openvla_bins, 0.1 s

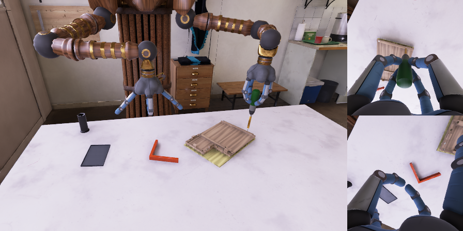R -112 -13 978, -2 87 48, 19 48 -86, 5, tips 0 -13 163, 146 0 157, 0 12 163, -146 0 158. L 394 -75 1016, -5 87 49, 98 -6 21, 30, tips 0 25 178, 25 0 178, 1 -24 178, -23 0 178. Base. Camera 629, 1 -88 -48

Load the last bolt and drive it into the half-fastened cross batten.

128 128 128 128 128 128 7 128 128 128 128 128 128 128 128 128 128 128 128 128 130 129 128 128 128 19 128 128 128 128 128 128 128 128 128 128 128 128 128 128 128
